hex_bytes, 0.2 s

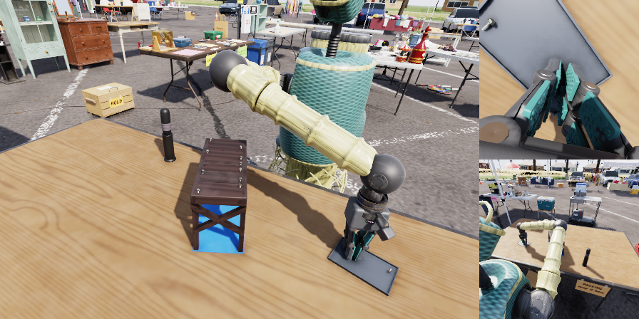R 320 538 451, -1 100 -4, -99 -1 12, 9. Base. Camera 564, 3 53 85, 100 -5 0

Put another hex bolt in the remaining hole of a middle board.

7FF7ED7DF8037FA730E4F800800800
